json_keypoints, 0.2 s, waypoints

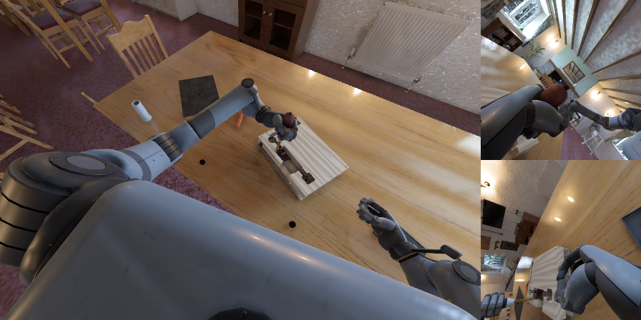R 359 -287 121, 36 93 1, 77 -29 -57, 0, tips 18 39 107, 24 50 109, 6 43 72, -13 41 64. L 434 -16 228, -91 -42 4, -42 91 -3, 0, tips 38 -59 105, 24 -37 71, 6 -35 70, -12 -32 65. Base. Head 21 62. Camera 110 23 648, 44 17 -88, 36 -93 0
{"right": {"points": [316.4, -399.2, 120.0, 351.5, -284.2, 126.5, 366.9, -290.0, 115.2], "thumb": [17.6, 39.2, 107.4], "index": [24.2, 50.0, 108.7], "middle": [5.6, 43.5, 72.4], "ring": [-13.2, 40.6, 64.2]}, "left": {"points": [542.4, 34.2, 223.1, 429.5, -7.3, 227.3, 437.9, -25.4, 228.0], "thumb": [38.3, -59.0, 104.6], "index": [24.0, -36.5, 70.9], "middle": [5.6, -35.5, 69.9], "ring": [-12.4, -31.7, 65.2]}, "base": [0.0, 0.0, 0.000], "head": [0.366, 1.086]}

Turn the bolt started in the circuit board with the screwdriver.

{"right": {"points": [315.5, -399.5, 120.0, 350.7, -284.6, 127.4, 366.2, -290.3, 116.1], "thumb": [17.8, 39.6, 107.2], "index": [24.2, 49.6, 108.4], "middle": [5.6, 43.5, 71.8], "ring": [-13.2, 40.6, 64.3]}, "left": {"points": [542.3, 35.3, 223.1, 429.7, -7.2, 226.5, 438.3, -25.3, 226.8], "thumb": [36.5, -64.4, 101.9], "index": [24.0, -43.6, 56.9], "middle": [6.6, -45.6, 57.9], "ring": [-12.4, -42.6, 52.3]}, "base": [-0.1, 0.0, 0.001]}
